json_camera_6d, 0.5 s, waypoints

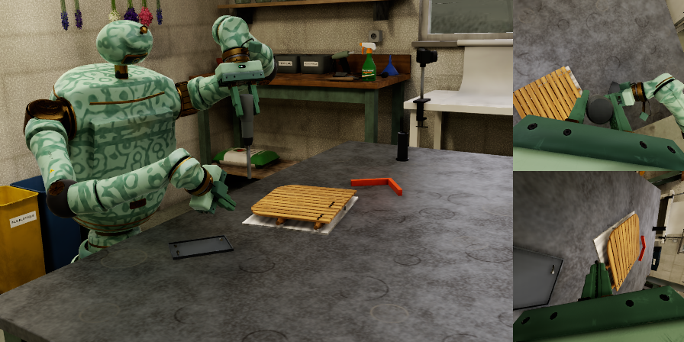R -68 87 1461, 51 45 74, 27 -89 36, 2. L -22 -149 1420, 21 97 -13, -91 15 -39, 34. Base. Camera 1314, -4 -96 -26
{"right": {"position": [-0.068, 0.087, 1.461], "rotation": [-0.818, -0.014, 0.575, 0.268, -0.894, 0.358], "gripper": 0.002}, "left": {"position": [-0.022, -0.149, 1.420], "rotation": [0.361, -0.201, -0.911, -0.908, 0.146, -0.393], "gripper": 0.034}, "base": [0.000, 0.000, 0.000]}

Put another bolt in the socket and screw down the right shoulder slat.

{"right": {"position": [-0.049, 0.074, 1.468], "rotation": [-0.513, -0.644, 0.568, 0.623, -0.734, -0.270], "gripper": 0.000}, "left": {"position": [-0.022, -0.150, 1.420], "rotation": [0.362, -0.201, -0.910, -0.908, 0.146, -0.393], "gripper": 0.024}, "base": [0.000, 0.000, 0.000]}
